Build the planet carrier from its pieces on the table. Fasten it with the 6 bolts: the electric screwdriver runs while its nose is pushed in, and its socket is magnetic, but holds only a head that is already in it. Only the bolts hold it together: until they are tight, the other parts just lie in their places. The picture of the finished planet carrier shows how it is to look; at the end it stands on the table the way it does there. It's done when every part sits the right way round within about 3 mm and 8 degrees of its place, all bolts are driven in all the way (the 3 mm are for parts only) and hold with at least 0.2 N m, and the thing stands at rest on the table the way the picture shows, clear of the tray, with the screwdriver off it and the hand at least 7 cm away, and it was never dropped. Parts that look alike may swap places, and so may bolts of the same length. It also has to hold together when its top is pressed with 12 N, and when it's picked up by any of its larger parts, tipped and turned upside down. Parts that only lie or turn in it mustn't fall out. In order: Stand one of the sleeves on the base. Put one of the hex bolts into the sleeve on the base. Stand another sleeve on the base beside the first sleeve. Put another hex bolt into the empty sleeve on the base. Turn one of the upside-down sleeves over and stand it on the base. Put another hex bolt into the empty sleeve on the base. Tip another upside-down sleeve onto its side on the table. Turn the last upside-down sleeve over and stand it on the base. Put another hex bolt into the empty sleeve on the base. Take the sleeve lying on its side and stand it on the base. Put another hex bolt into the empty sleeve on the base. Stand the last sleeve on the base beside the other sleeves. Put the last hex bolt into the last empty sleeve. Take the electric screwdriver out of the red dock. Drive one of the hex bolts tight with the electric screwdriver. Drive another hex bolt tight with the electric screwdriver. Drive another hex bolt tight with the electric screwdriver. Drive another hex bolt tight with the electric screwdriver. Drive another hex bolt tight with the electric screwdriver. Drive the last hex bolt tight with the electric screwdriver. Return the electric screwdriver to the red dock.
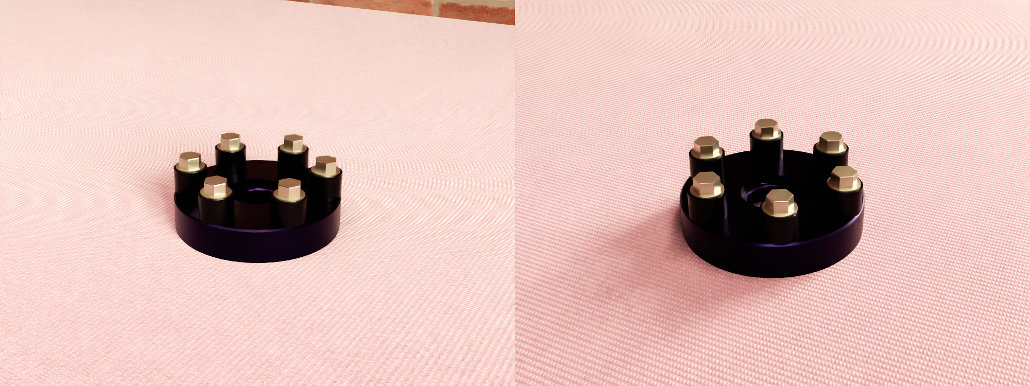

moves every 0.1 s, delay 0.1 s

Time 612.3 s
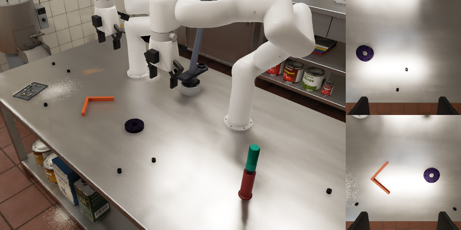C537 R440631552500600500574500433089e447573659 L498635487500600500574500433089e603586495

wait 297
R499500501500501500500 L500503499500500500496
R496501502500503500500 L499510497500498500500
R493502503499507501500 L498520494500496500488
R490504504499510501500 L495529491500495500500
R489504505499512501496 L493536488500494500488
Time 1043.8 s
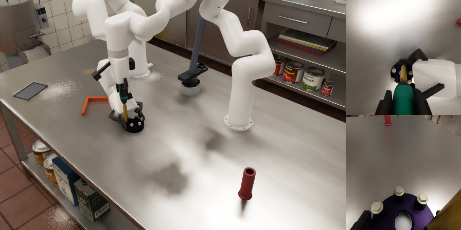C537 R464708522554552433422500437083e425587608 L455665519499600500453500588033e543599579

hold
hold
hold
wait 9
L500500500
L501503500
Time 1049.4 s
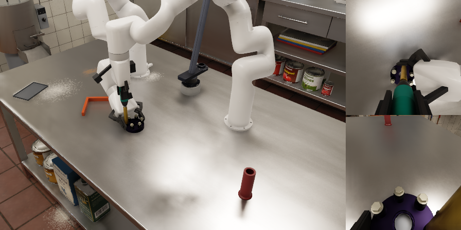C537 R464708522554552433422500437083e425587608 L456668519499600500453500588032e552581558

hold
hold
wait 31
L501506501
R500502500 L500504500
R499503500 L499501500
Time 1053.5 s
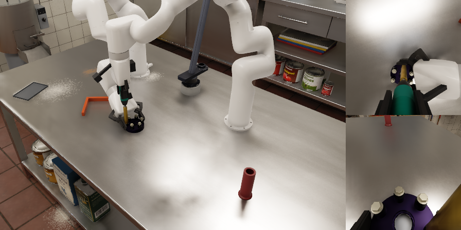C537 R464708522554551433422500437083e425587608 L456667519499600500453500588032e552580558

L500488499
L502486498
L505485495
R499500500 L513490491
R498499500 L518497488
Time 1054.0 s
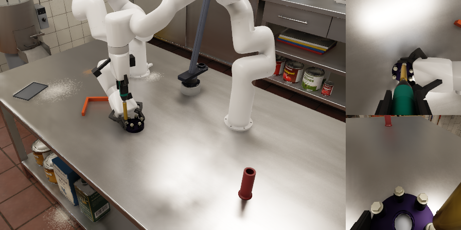C537 R464708522554551433422500437083e425587608 L456660518499600500453500588032e555579556

L515500490
L509500495
L505500498500500499500
hold
hold
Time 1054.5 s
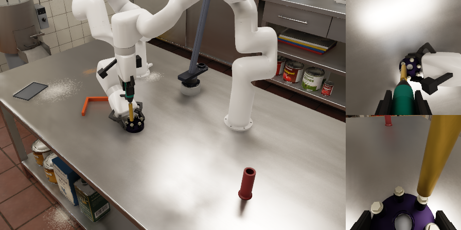C537 R464708522554551434423500437083e425587608 L463660514500600500453500588032e559577554

hold
hold
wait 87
L500500500
L499504499
L498508498
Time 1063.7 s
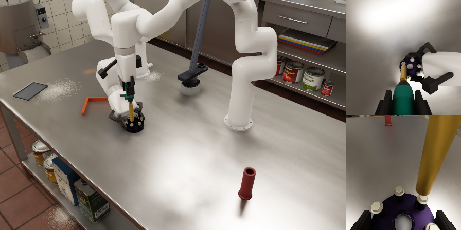C537 R464708522554551434423500437083e425587608 L463660514500600500453500588032e559577554

L498509498
L498507499
L499505500
R499499500 L499503500
L499502500
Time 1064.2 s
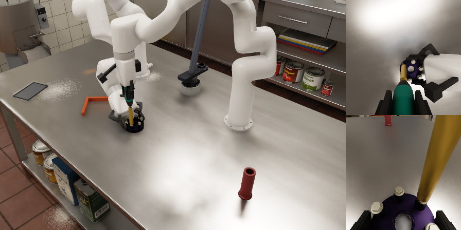C537 R464708522554551434423500437083e425587608 L462664513500600500453500588032e557577554

L500502500
hold
L501500500
hold
L501500500
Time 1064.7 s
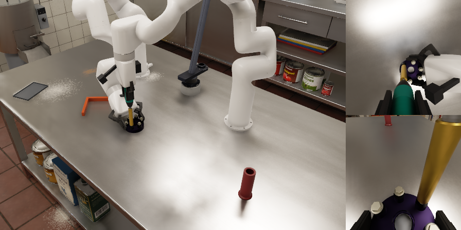C537 R464708522554551434423500437083e425587608 L462665513500600500453500588032e557577554

hold
L501499500
hold
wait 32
L500501500
L500504500
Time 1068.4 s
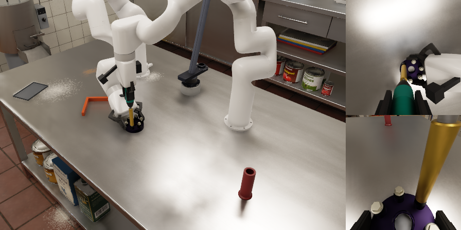C537 R464708522554551434422500437083e425587608 L462665513500600500453500588032e557577554

L501506501
L502507501
hold
L502505501
L502505500
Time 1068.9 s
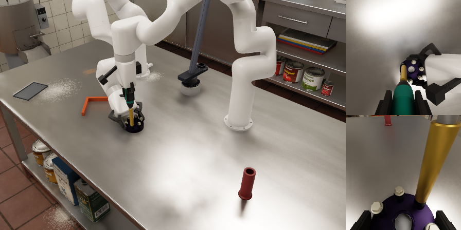C537 R464708522554551434422500437083e425587608 L462666513500600500453500588032e557577554

L503506500
L503506500
hold
L502506500
hold
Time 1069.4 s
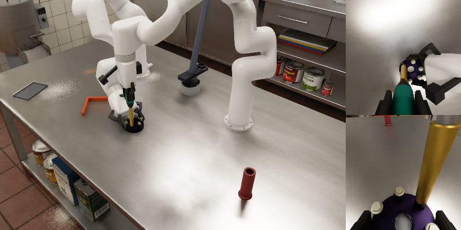C537 R464708522554551434422500437083e425587608 L462666513500600501453499588032e557577554

hold
hold
L503506501
hold
L503506501
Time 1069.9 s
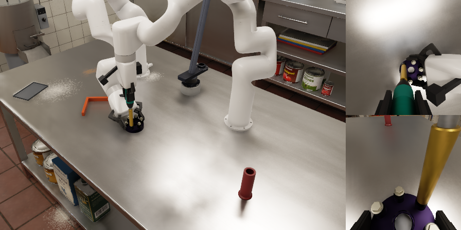C537 R464708522554551434422500437083e425587608 L462666513499600500453499588032e558577554

hold
L503506501
L503506501
hold
L503506501
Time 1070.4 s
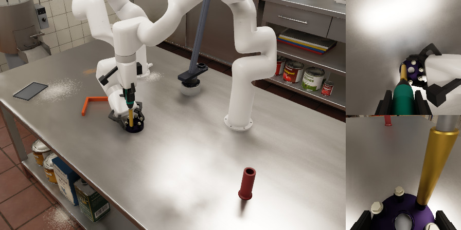C537 R464708522554551434422500437083e425587608 L462667513499600500453499588032e558577554

L503507501
hold
hold
hold
L503506500
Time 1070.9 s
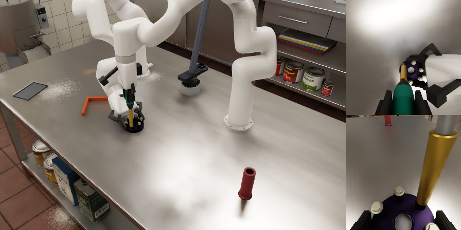C537 R464708522554551434422500437083e425587608 L462667513499600500453499588032e557577554

hold
L503506501
L503506501
L503507501
hold
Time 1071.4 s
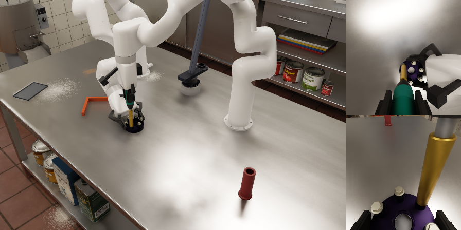C537 R464708522554551434422500437083e425587608 L462668513499600500453499588032e557577554

hold
hold
hold
hold
hold
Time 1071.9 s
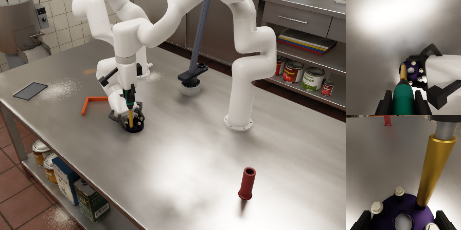C537 R464708522554551433422500437083e425587608 L462668513499600500453499588033e557577554

Le514483431
hold
hold
hold
hold
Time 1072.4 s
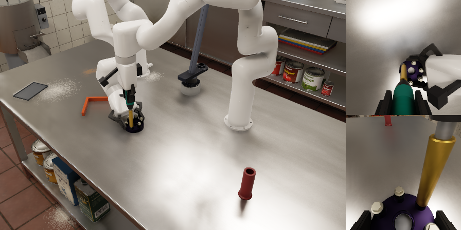C537 R464708522554551434423500437083e425587608 L462668513499600500453499588033e562573537

L503505500
hold
hold
hold
hold
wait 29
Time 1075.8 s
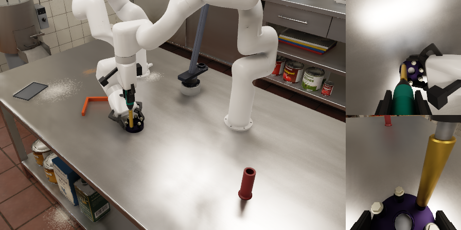C537 R464708522554551433422500437083e425587608 L462668513499600500453499588033e561573537

hold
R500501500 L501503500
R500502500 L498501498
L497498498
L499496499
L500493499
L500490498
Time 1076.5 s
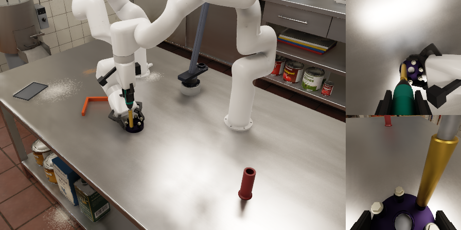C537 R464708522554551433422500437083e425587608 L462667513500600501453500588033e560573538

L498487498
L499489501
L501487503
L505484502
L512487505
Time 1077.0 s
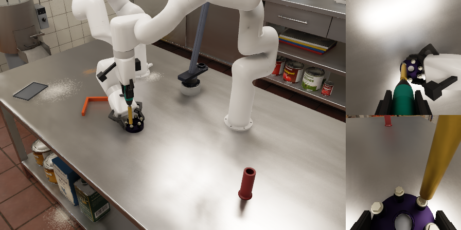C537 R464708522554551433422500437083e425587608 L462662513500600500453500588033e563572534

R500500500 L520496507
L521501509
L516500506
L509499503
Le503501494
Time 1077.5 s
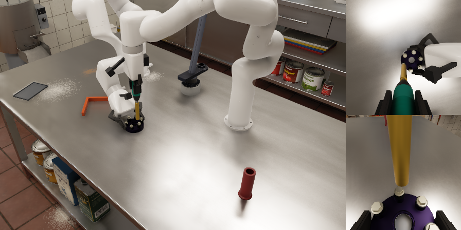C537 R464708522554551433422500437083e425587608 L470659516499600500453500588033e574573515

hold
hold
hold
hold
hold
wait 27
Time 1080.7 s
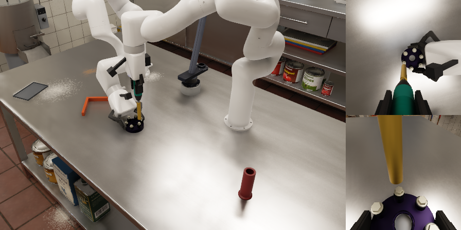C537 R464708522554551433422500437083e425587608 L471659516500600500453500588033e575573514

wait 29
L499502500
L498507500
L498510499
L499510499
L500508499
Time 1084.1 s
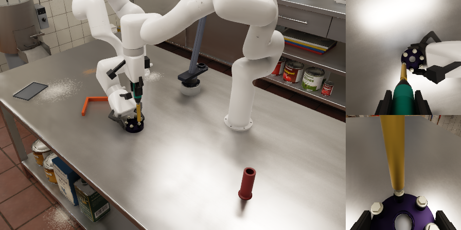C537 R464708522554551433422500437083e425587608 L470662516500600500453500588033e573573515

L501505500
L500502500
L500501499
L501502499
hold
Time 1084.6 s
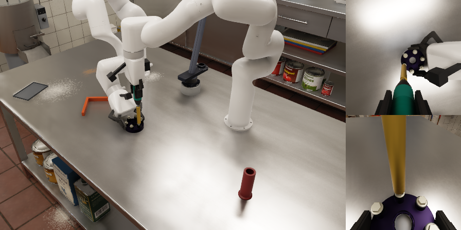C537 R464708522554551433422500437083e425587608 L470664516500600501453499588033e573573516

L501502500
hold
L500503500
L501503500
hold
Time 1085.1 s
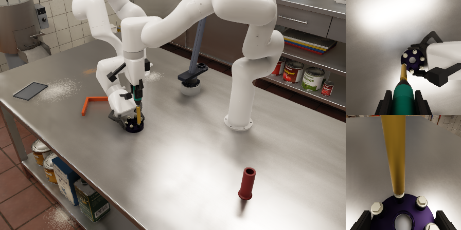C537 R464708522554551433422500437083e425587608 L470664516500600501453499588033e573573516

hold
hold
hold
hold
hold
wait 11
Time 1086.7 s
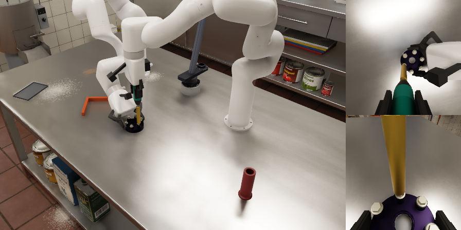C537 R464708522554551433422500437083e425587608 L470664516499600501453499588033e573573516

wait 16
L501502500
L501499500
L500496499
L499494500
L497492501
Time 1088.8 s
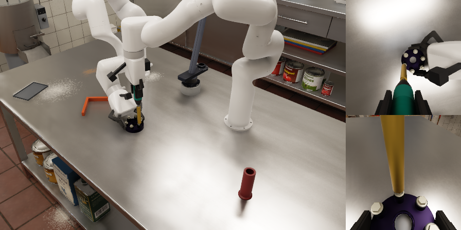C537 R464708522554551433422500437083e425587608 L470664516500600500453500588033e573573516

hold
L499497500
hold
hold
hold
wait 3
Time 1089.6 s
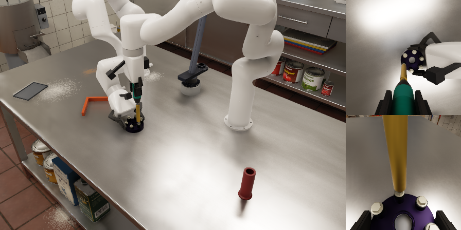C537 R464708522554551433422500437083e425587608 L469662516500600500453500588033e573573516

hold
hold
hold
hold
hold
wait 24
